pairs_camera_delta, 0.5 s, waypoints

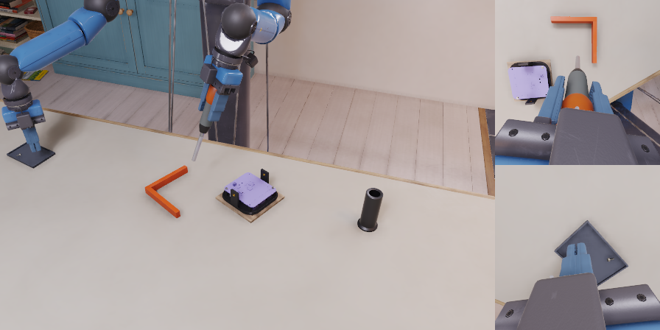R -591 -53 1283, 6 83 55, -90 28 -33, 2. L -91 -129 1103, -32 81 49, -53 -58 61, 37. Base. Camera 807, 0 -78 -62

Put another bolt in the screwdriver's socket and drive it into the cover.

R: position x=+127 y=+29 z=-66 rotation rx=-11.2 ry=+31.7 rz=+0.2 grip=+1 | L: position x=-2 y=+23 z=-38 rotation rx=-10.4 ry=+4.2 rz=+11.6 grip=-10 | base forward=+0 left=+0 turn_left=+0.0
